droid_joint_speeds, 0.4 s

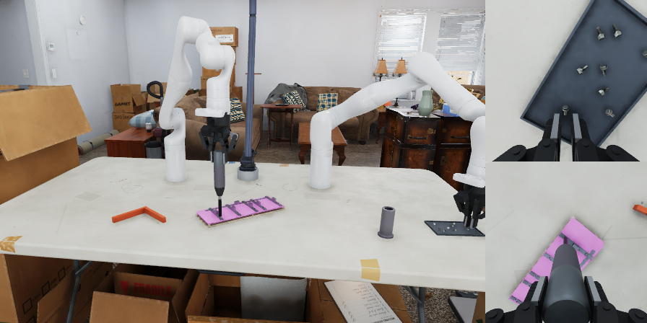R joints 43 32 15 76 -8 73 -43, 487 -36 239, -1 0 -100, -26 -97 1, 37. L joints -66 58 -31 72 30 58 84, 433 787 36, 0 -1 -100, -80 -60 1, 10. Camera 1583 190 542, -95 -13 -28, -13 99 0

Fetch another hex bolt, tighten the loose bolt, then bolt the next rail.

[0.00, 0.00, 0.00, 0.01, 0.00, -0.01, 0.00, 1.00, -0.01, 0.02, 0.00, 0.04, 0.03, -0.06, -0.02, 0.88]
